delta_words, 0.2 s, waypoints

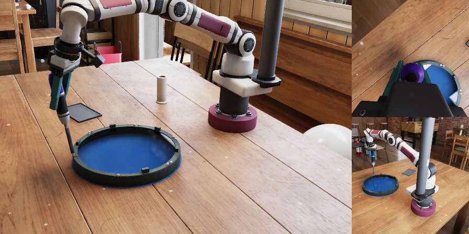R -298 396 959, -27 96 7, 28 0 96, 30. Camera 585, 1 41 91, 100 -3 0

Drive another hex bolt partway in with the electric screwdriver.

R right 1 down 4 tipaway 0 close 30
